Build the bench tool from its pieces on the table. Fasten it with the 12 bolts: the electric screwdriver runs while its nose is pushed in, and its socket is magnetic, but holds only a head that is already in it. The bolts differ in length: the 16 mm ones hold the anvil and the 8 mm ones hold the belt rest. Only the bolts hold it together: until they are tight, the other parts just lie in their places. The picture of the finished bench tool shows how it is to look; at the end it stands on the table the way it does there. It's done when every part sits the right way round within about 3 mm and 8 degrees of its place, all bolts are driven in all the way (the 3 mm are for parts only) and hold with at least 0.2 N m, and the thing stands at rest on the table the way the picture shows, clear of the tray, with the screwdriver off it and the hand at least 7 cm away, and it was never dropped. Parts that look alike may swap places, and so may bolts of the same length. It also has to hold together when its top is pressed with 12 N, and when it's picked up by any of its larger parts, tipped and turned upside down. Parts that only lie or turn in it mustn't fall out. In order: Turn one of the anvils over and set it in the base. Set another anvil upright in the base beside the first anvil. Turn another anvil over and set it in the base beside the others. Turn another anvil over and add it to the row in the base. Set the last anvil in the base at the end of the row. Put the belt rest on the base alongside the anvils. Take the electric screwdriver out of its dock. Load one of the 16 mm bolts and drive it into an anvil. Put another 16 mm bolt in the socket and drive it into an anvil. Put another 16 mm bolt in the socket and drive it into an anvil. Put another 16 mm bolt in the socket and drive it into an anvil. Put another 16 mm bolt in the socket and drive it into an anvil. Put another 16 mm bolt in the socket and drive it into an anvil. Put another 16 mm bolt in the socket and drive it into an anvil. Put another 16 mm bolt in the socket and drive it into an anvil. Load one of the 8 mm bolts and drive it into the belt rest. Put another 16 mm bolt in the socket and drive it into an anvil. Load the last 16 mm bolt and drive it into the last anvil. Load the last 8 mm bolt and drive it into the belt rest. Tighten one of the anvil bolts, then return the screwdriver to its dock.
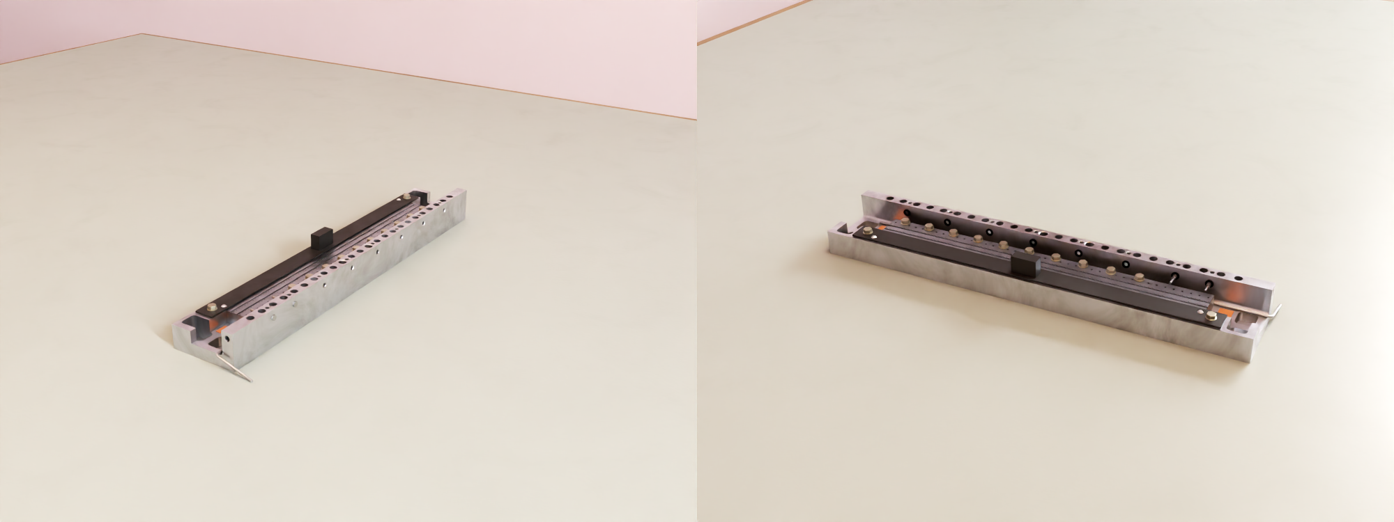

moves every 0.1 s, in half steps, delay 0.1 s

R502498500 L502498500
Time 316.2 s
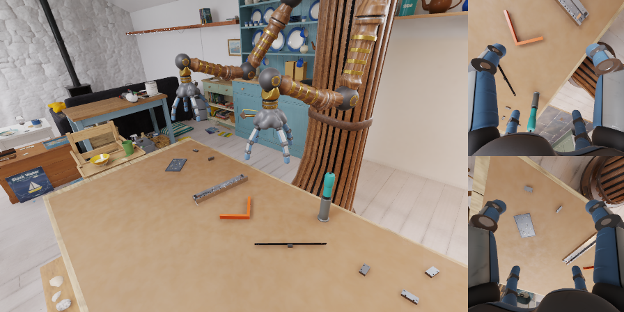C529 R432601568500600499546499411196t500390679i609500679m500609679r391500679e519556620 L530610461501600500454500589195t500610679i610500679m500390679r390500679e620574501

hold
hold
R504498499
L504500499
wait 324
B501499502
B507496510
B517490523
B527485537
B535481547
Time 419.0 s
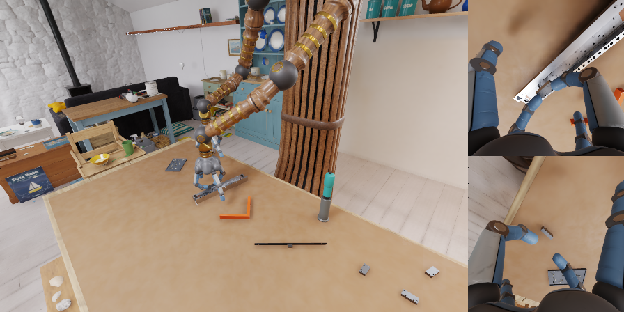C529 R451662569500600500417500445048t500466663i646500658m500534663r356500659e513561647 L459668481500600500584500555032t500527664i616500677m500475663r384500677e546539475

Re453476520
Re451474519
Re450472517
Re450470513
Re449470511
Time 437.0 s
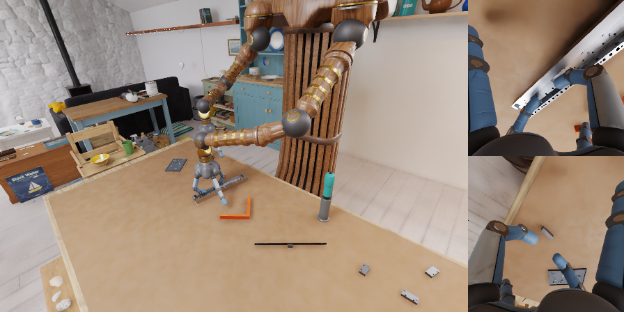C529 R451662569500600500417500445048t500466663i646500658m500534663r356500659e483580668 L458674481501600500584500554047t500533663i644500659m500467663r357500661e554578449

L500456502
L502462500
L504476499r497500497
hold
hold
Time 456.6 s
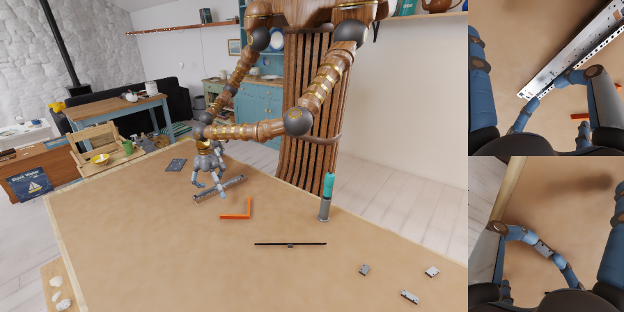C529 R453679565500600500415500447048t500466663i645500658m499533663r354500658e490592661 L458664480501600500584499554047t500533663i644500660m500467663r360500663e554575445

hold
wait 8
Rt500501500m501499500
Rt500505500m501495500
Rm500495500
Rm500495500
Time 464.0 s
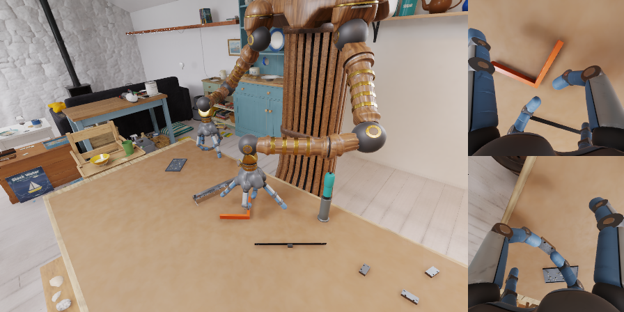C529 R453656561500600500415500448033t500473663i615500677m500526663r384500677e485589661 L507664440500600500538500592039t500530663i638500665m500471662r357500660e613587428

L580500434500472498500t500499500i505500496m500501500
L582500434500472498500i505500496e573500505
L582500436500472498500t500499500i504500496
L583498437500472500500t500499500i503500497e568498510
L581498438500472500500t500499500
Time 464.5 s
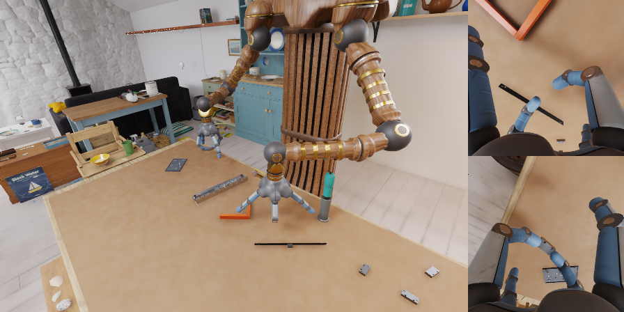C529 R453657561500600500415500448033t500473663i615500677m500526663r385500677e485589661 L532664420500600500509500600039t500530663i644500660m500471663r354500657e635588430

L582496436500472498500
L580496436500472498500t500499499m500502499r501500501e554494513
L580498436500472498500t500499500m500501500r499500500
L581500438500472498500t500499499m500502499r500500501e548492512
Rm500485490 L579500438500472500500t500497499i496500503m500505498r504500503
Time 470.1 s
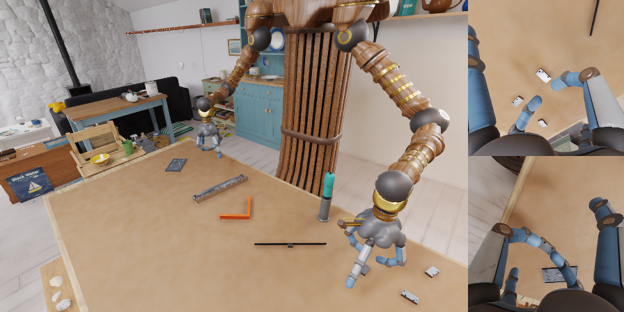C529 R453657560500600499415500447033t500473663i615500677m500526663r385500677e485590660 L597664368500600500434500575033t500526663i646500657m500474663r354500658e671584441

R498504488e515526476
R497506486498498502500e519530473
R496506482e520532471
R496504480498498502500e524534466
R495504478e527536462
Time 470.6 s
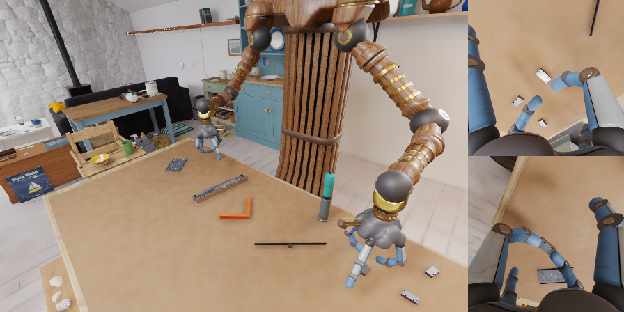C529 R452658556499600498416499446033t500473663i615500677m500526663r385500677e490597654 L597664368500600500434500575033t500526663i646500657m500474663r354500658e671584441

R495504478498498500500e530540459
R493504479e534540456
R493504477497500503500e535540452
R495502475e536538449
R493502475498500502500m499485490e535536444
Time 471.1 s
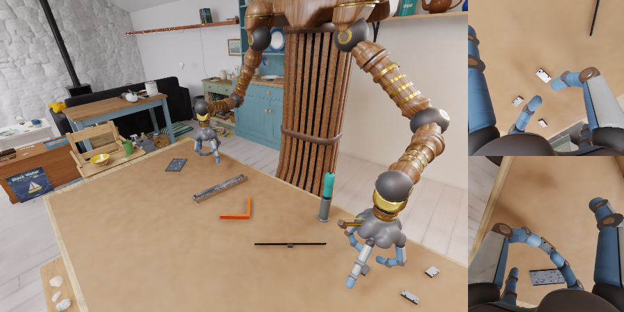C529 R450659550499600496416497445033t500473663i615500677m500526663r385500677e499607643 L597664368500600500434500575033t500526663i646500657m500474663r354500658e671584441

R493502477498500502500e537534441
R495502477e539534441
R495498477497500503500e538530439 L500498502
R495498477e536526439
R493498479498500500500e534524438
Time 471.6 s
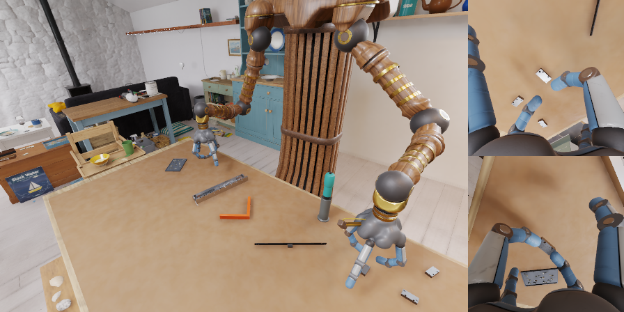C529 R449660542498600494417495445033t500473663i615500677m500526663r385500677e510617628 L598664368500600500434500575033t500526663i646500657m500474663r354500658e671584441

R493498479498500500500e533522436
R496496480e534518438
R496496482498502502500e532514440
R496496482e529512445
R496494482498500502500e525510446
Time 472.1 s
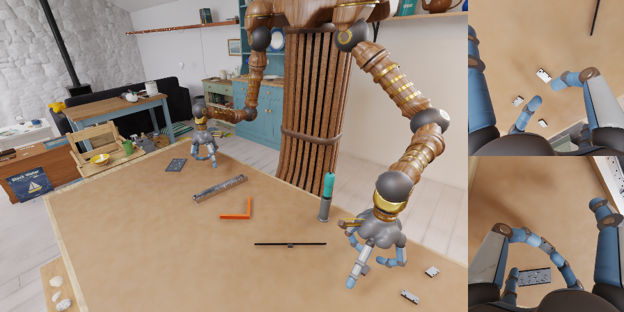C529 R447659536498600491416493445033t500473663i615500677m500526663r385500677e519622612 L598664367500600500434500575033t500526663i646500657m500474663r354500658e671584441

R496494482498500502500e524508448
R497494484498500502500
R499494484498500500500e518502457
R499494486m500485490
R498494490498500502500
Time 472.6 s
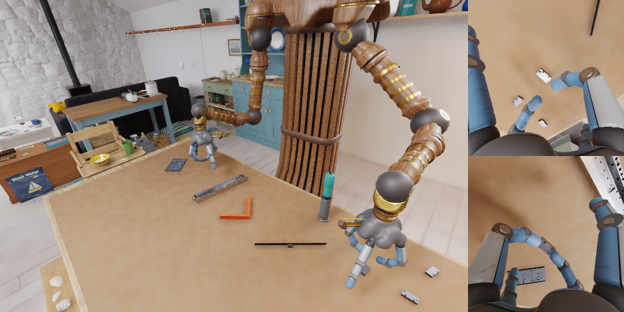C529 R446658531497599490416491446033t500473663i615500677m500526663r385500677e525623599 L598664368500600500434500575033t500526663i646500657m500474663r354500658e671584441

R498494492
R499494494
hold
hold
hold
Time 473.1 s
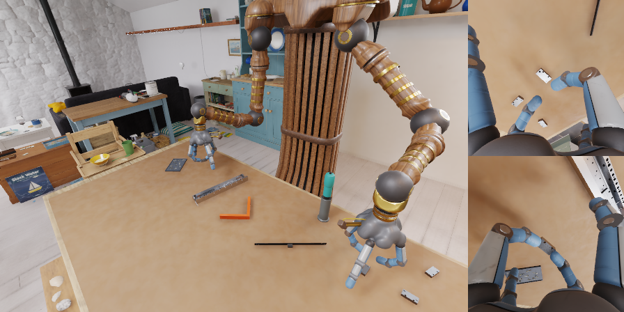C529 R445657528496599489417490446033t500473663i615500677m500526663r385500677e526623594 L598664368500600500434500575033t500526663i646500657m500474663r354500658e671583441

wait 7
R502500502
hold
hold
R502498502
hold
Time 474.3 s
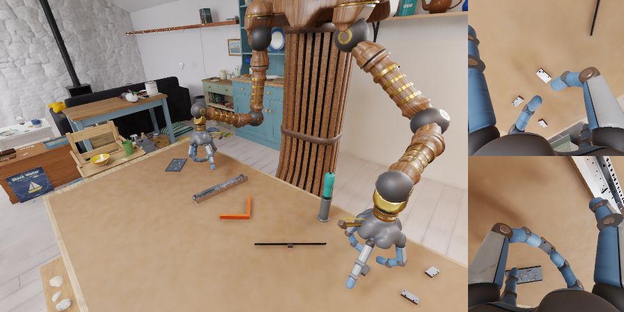C529 R446657528496599489417490446033t500473663i615500677m500526663r385500677e526623595 L598664368500600500434500575033t500526663i646500657m500474663r354500658e671583441

R504500501e506502489
R504502499
R502500500
R504500499500500498500
R504500501
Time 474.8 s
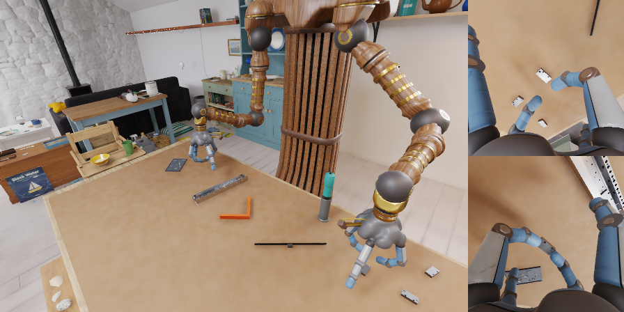C529 R446657527495599489417490446033t500473663i615500677m500526663r385500677e527624594 L598664368500600500434500575033t500526663i646500657m500474663r354500658e671584441

R504500499
R506500499
R506500499
R504500499
R505500497
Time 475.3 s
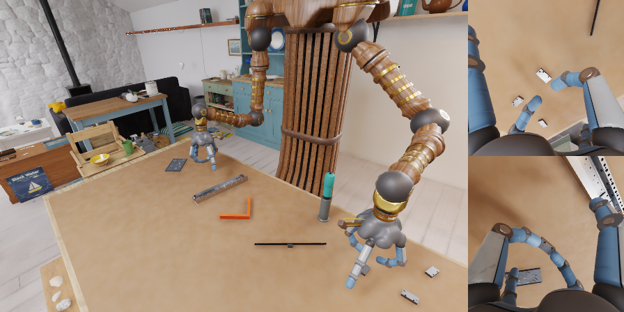C529 R448657526496599489416491446033t500473663i615500677m500526663r385500677e527624594 L598664368500600500434500575033t500526663i646500657m500474663r354500658e671584441

R505500497e506500489
R506500499
R504498499500502500500
R505498497
R507500494
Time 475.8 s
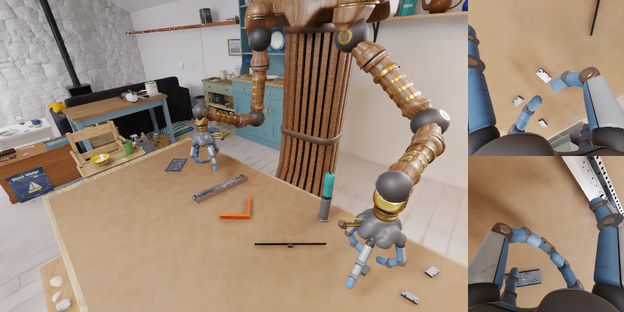C529 R449657525496599489416491446033t500473663i615500677m500526663r385500677e528624594 L598664368500600500434500575033t500526663i646500657m500474663r354500658e671584441

R505500497
R505500497502500500500
R505500497
R507500496
R507500496e507500492
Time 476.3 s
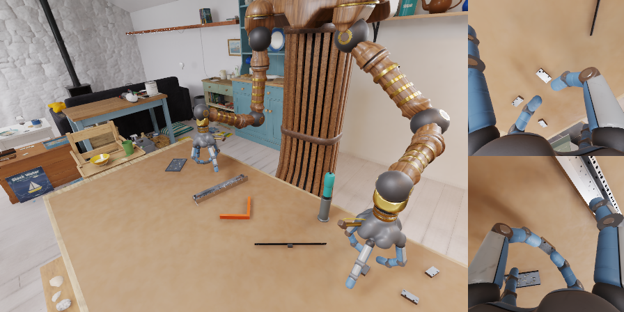C529 R450658523496599490416492446033t500473663i615500677m500526663r385500677e528624593 L598664368500600500434500575033t500526663i646500657m500474663r354500658e671584441

R505498497
R505498495
R507498492
R507498492
R507498492
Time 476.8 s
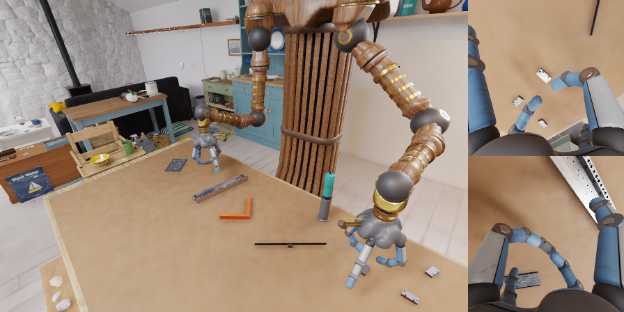C529 R452658522496599490416492447033t500473663i615500677m500526663r385500677e529624592 L598664368500600500434500575033t500526663i646500657m500474663r354500658e671584441

R507500494
R507500496
R507498496
R505498495500500502500
R505498495
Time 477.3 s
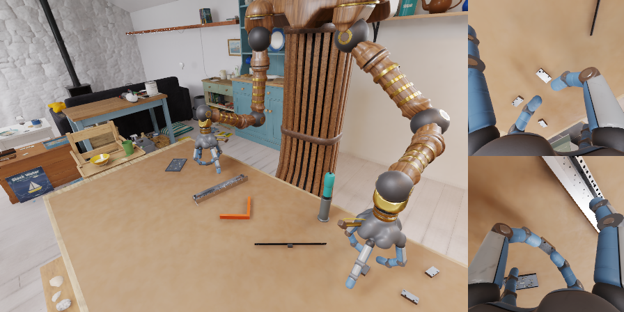C529 R454658520496599490416492446033t500473663i615500677m500526663r385500677e529624592 L598664368500600500434500575033t500526663i646500657m500474663r354500658e671584441

R505498495
R505498495
R505498495
R505498497
R505498497
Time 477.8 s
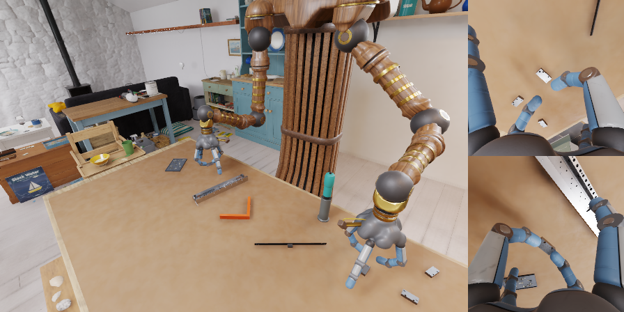C529 R455658517495599491416491446033t500473663i615500677m500526663r385500677e529624592 L598664368500600500434500575033t500526663i646500657m500474663r354500658e671584441

R505498495
R505498495
R505498497500500502500
R503498497
R503498497
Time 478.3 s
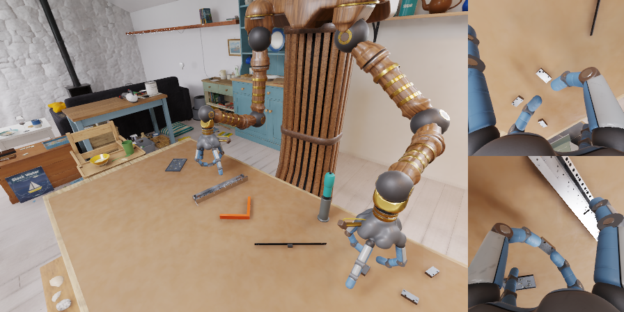C529 R457657516495599491416491446033t500473663i615500677m500526663r385500677e529624591 L598664368500600500434500575033t500526663i646500657m500474663r354500658e671584441

R505498497
R505498497
R503498497
R503498497502502500500
R505498497
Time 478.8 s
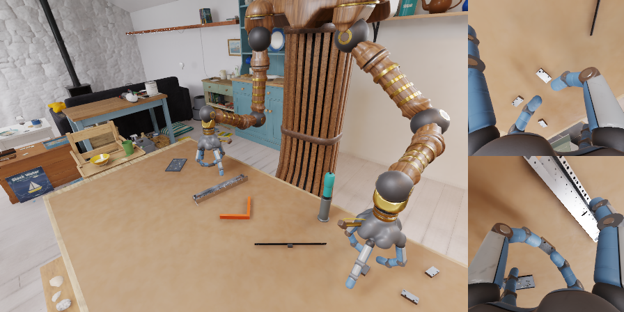C529 R458657514494599491416491446033t500473663i615500677m500526663r385500677e529624591 L598664368500600500434500575033t500526663i646500657m500474663r354500658e671584441

R505498497500500502500
R503498497
R502498500
R502498500
R504500499
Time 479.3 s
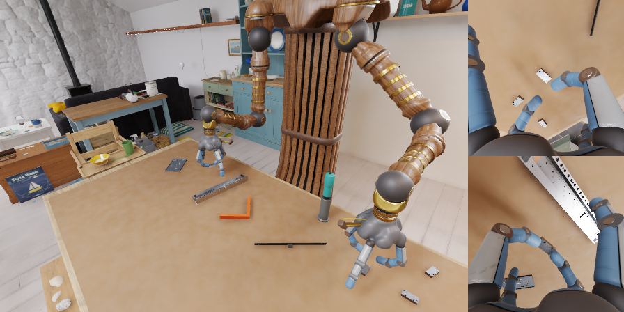C529 R459657513494599492416490447033t500473663i615500677m500526663r385500677e529624590 L598664368500600500434500575033t500526663i646500657m500474663r354500658e671584441

R504498499
R502498500
R502498500
R502500500
R502498500500500502500
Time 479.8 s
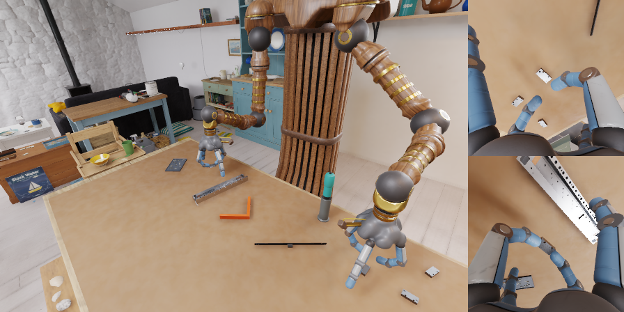C529 R459657512494599492416490447033t500473663i615500677m500526663r385500677e529624590 L598664368500600500434500575033t500526663i646500657m500474663r354500658e671584441

hold
R502498502
R502500502
R502500500
hold
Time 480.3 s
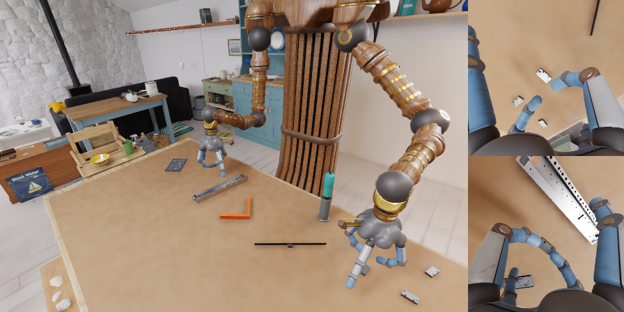C529 R460657511493599492416490447033t500473663i615500677m500526663r385500677e529624590 L598664368500600500434500575033t500526663i646500657m500474663r354500658e671584441

R502498502
hold
R500498502
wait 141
Rt500509494
hold
hold
hold
hold
hold
hold
hold
hold
hold
hold
hold
hold
hold
hold
hold
hold
hold
hold
hold
hold
hold
R502500498
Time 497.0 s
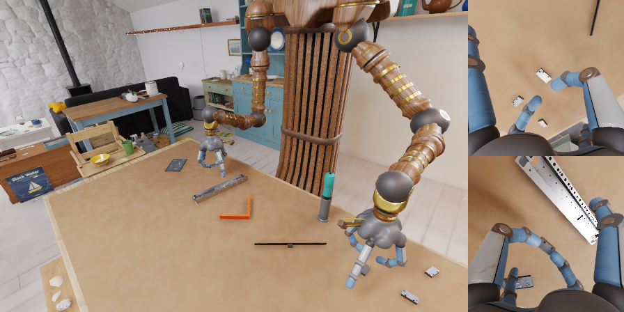C529 R460657511493599492416490447033t500473663i615500677m500526663r385500677e529624590 L598664368500600500434500575033t500526663i646500657m500474663r354500658e671584441

R506506482502500500500
R511510463503500497500
R514516442505500495500
R516520429505498495500
R518520429505498495500
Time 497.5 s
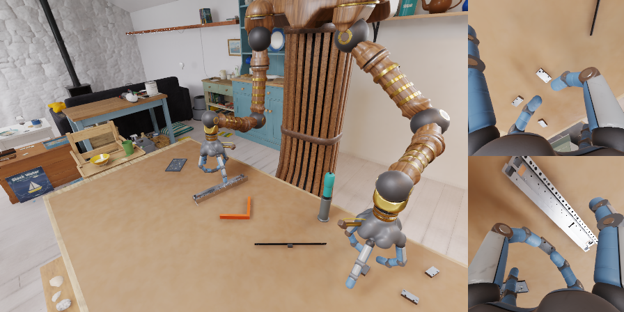C529 R463660501496600496416494446033t500473663i615500677m500526663r385500677e528623583 L598664368500600500434500575033t500526663i646500657m500474663r354500658e671584441

R517520437505500495500
R515518448503500495500
R513516463
R506520480500500498500
R501520496
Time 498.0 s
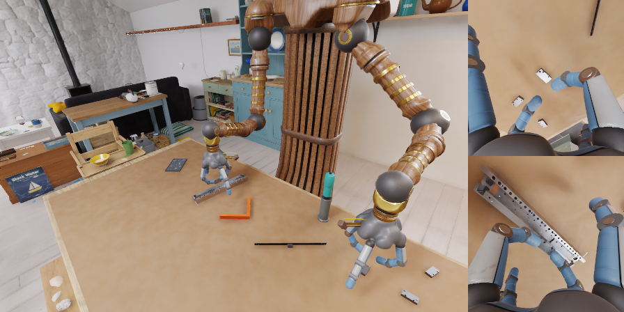C529 R467666486500600500416500446033t500473663i615500677m500526663r385500677e526620569 L598664367500600500434500575033t500526663i646500657m500474663r354500658e671584441

R500510502
hold
R500498502
hold
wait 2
Re506498491
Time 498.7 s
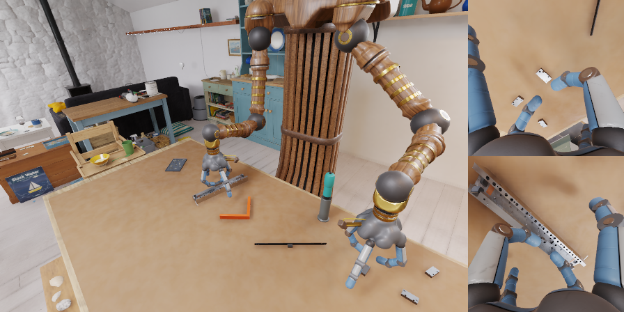C529 R467668486500600500416500446033t500473663i615500677m500526663r385500677e526620569 L598664368500600500434500575033t500526663i646500657m500474663r354500658e671584441

hold
Re515496485
Re519496482
Re519496482
R498498502500500502500e517496482
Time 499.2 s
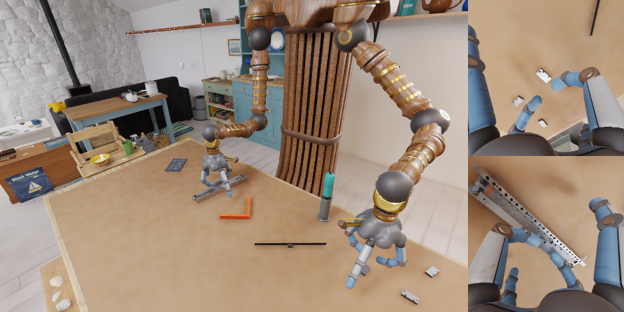C529 R467668486500600499416500446033t500473663i615500677m500526663r385500677e529620567 L598664367500600500434500575033t500526663i646500657m500474663r354500658e671584441

Re518496480
Re520494477
Re520494477
Rm499485490e522492477
Re523492475
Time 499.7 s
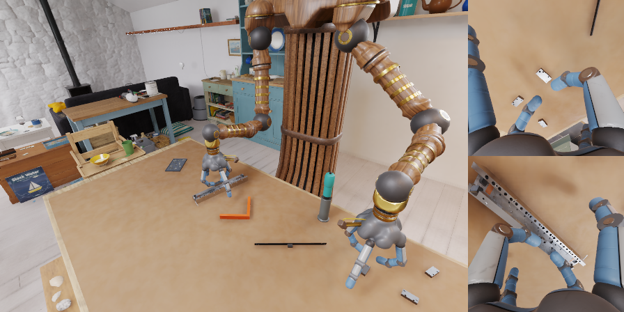C529 R467668486500600499416499446033t500473663i615500677m500526663r385500677e534619563 L598664368500600500434500575033t500526663i646500657m500474663r354500658e671584441

Re525490472
Re528488469
Re529486465
Re529486463
Re531482463
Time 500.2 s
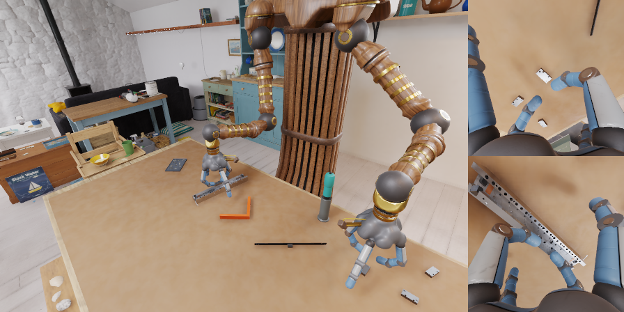C529 R467668486500600499416499446033t500473663i615500677m500526663r385500677e541617557 L598664368500600500434500575033t500526663i646500657m500474663r354500658e671584441

Re532480460
Re534476456
Re533474454
Re531472455
Re531470453
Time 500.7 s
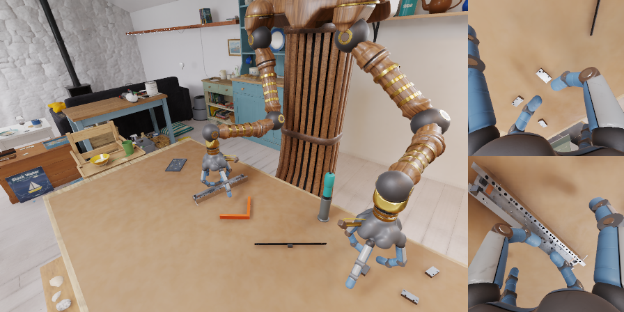C529 R467668486500600499416499446033t500473663i615500677m500525663r385500677e551611547 L598664368500600500434500575033t500526663i646500657m500474663r354500658e671584441

Re530466451
Rm500485490e528462449
Re521468457
hold
hold
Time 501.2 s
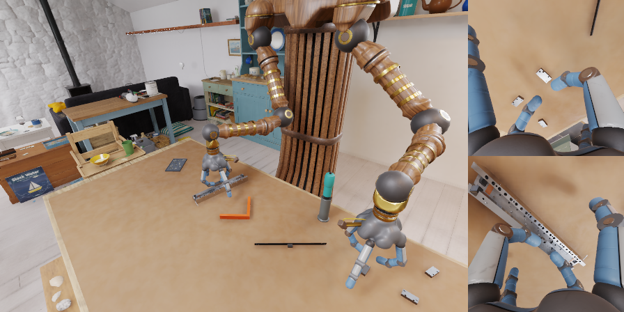C529 R467668486500600499416499446033t500473663i615500677m500525663r385500677e559603536 L598664367500600500434500575033t500526663i646500657m500474663r354500658e671584441

hold
hold
hold
hold
hold
hold
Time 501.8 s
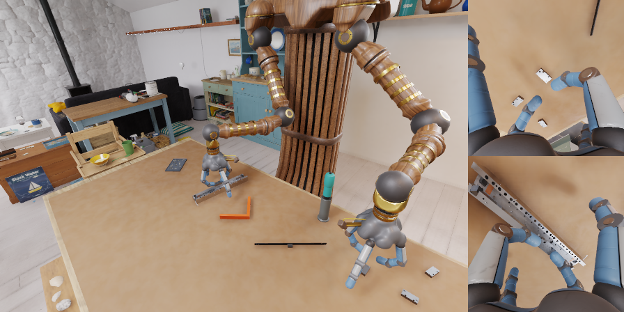C529 R467668486499600500416499446033t500473663i615500677m500525663r385500677e559603535 L598664368500600500434500575033t500526663i646500657m500474663r354500658e671584441

hold
hold
hold
hold
hold
Rt500510493
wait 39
R501504504
R503514505500498498500
R503522505
R501520506
R501516504
